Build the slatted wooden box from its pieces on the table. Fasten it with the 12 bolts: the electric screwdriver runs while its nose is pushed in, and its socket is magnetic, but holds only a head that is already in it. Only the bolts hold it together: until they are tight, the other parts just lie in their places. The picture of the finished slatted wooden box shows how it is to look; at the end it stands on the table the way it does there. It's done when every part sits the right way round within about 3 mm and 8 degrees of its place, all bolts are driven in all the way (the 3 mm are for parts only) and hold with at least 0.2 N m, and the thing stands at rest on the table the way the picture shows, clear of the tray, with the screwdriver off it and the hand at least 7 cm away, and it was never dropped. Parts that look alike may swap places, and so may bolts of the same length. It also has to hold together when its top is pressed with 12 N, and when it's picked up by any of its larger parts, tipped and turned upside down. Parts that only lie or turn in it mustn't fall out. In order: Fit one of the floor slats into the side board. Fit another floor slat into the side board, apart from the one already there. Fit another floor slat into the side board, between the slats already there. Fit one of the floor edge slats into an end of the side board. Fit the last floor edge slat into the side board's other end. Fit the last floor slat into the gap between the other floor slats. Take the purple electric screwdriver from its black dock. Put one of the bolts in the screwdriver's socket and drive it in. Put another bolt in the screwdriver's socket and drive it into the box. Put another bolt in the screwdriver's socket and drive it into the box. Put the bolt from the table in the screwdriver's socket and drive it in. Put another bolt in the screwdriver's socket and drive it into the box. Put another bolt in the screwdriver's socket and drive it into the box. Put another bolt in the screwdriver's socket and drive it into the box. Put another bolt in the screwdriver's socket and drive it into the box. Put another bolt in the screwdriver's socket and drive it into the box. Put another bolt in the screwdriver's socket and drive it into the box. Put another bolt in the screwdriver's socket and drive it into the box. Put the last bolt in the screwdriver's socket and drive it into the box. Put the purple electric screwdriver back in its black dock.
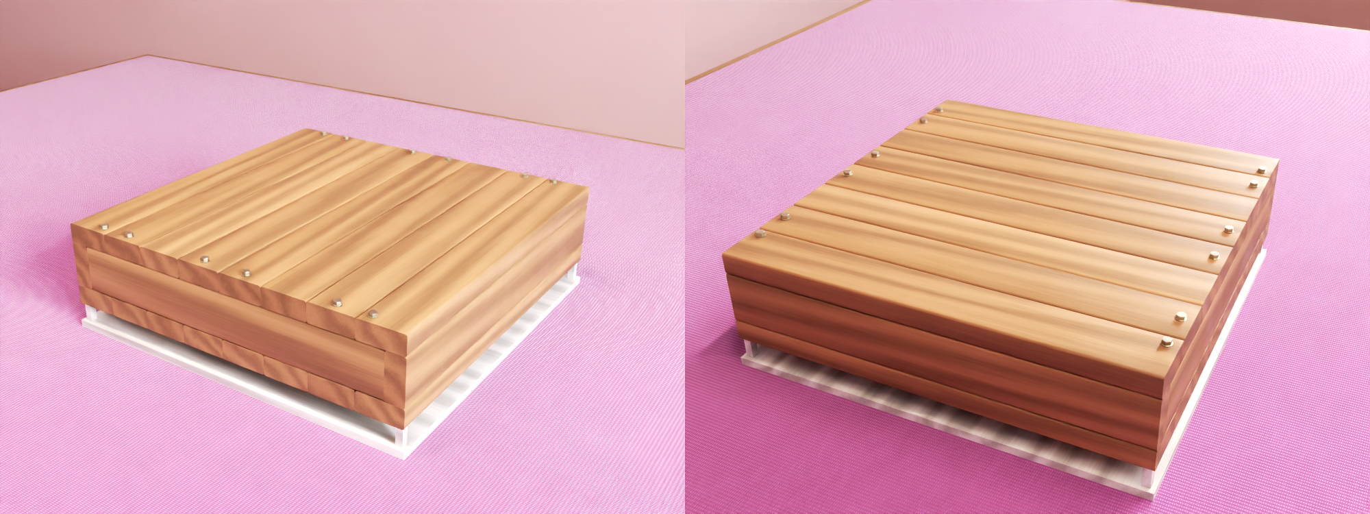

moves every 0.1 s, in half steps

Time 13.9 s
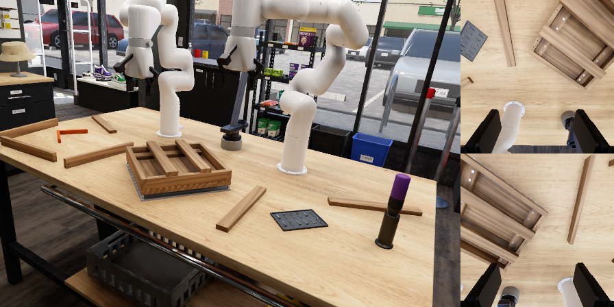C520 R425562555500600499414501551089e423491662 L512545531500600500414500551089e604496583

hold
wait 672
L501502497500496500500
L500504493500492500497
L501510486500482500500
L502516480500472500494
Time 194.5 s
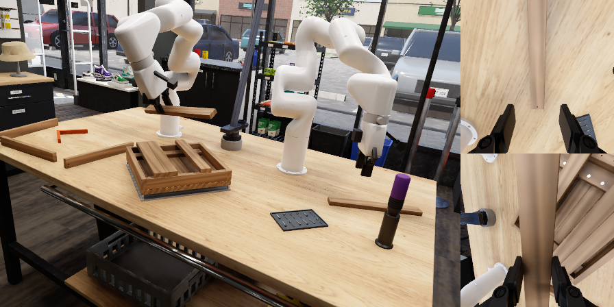C520 R451570542535589529451544425037e455501625 L619598506500600501492501400058e586494597

R592548500489532535500e543486567
R588552514488534533500
R574554530486534532500
R562556544485534530500e529490583
R553560552486532527500
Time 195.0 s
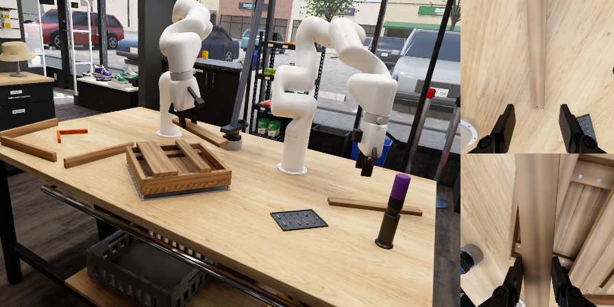C520 R471582545517598513423521439037e465498643 L619598506500600501492501400058e586494597

R537558550487528524500
R518554541488522519500
R509548534491516512500
R499542526494510509500
R498534515498506504500
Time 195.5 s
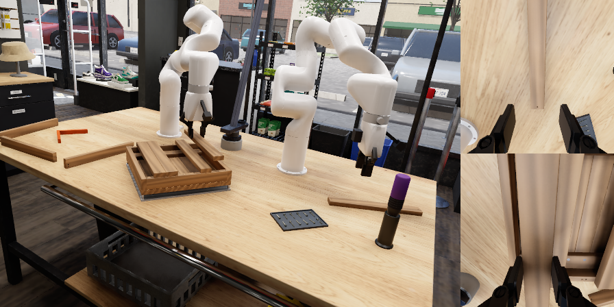C520 R478596556501600501410502456037e474501657 L619598506500600501492501400058e586494597

R502526508
R501516502
R503510501
hold
R500500500498500501500
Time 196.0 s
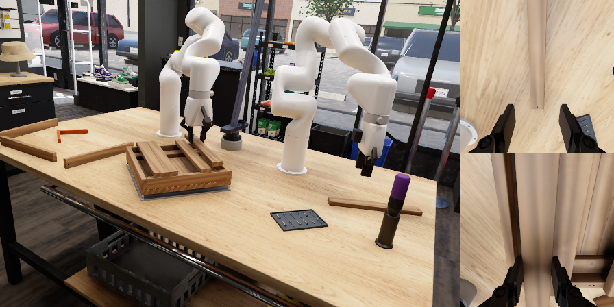C520 R478601558500600501410500457037e475502656 L619598506500600501492501400058e586494597

R500498500
hold
hold
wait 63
R500502500
R501504502
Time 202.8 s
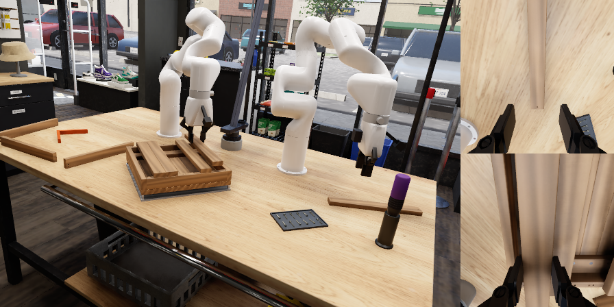C520 R478601558500600500410500457037e475502657 L619598506500600501492501400058e586494597

R501508502
R503514501
R500516500
R497512499
R496506498
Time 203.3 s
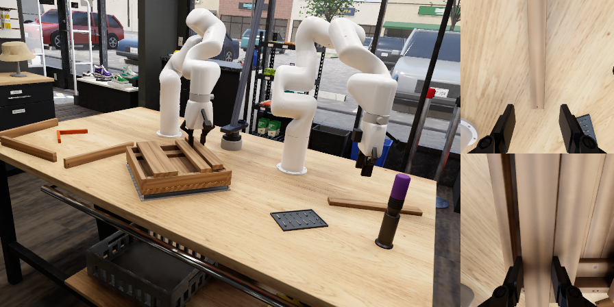C520 R478604558500600500410500457037e476503656 L619598506500600501492501400058e586494597

R496504498
R499504498502500499500
R499502498503500501500
R500502500504500502500
hold
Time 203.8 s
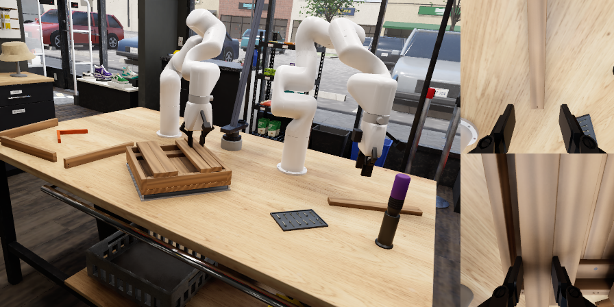C520 R478605558499600502409500458037e477503654 L619598506500600501492501400058e586494597

hold
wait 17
R500500500503500501500
hold
hold
hold
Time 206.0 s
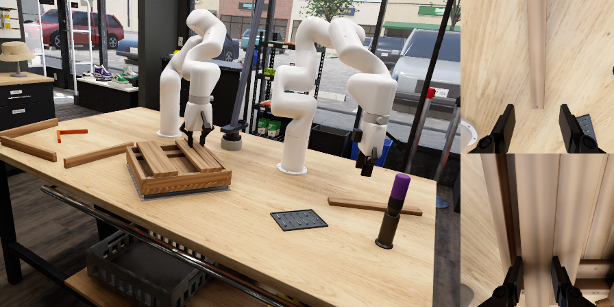C520 R478605558499600503409500458037e477503654 L619598506500600501492501400058e586494597

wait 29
R498500501501500502514
R498500501501500502507
hold
hold
hold
hold
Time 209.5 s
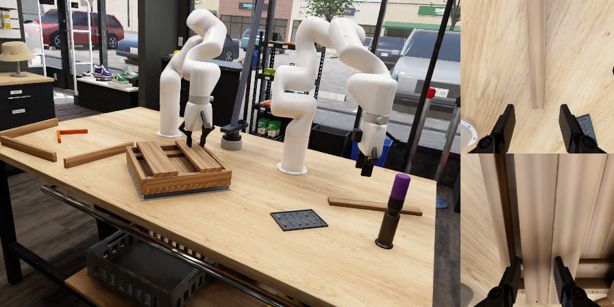C520 R478605558498600503409500458044e477504654 L619598506500600501492501400058e586494597

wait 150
L500504500
L502512499
L503528501500500500496
L501548502
L500566504500500500495
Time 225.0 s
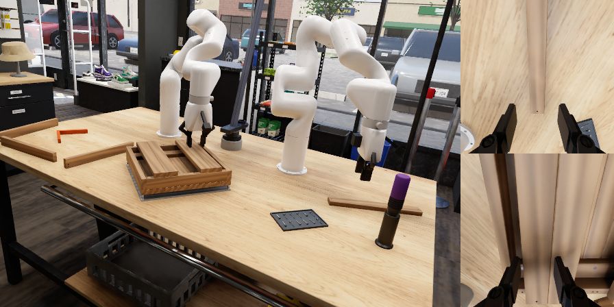C520 R478605558498600503409500458044e477504654 L620603506500600501492501400054e586493593

L502578503498500501500
L504576502
L499572503
L499554498
L500542500
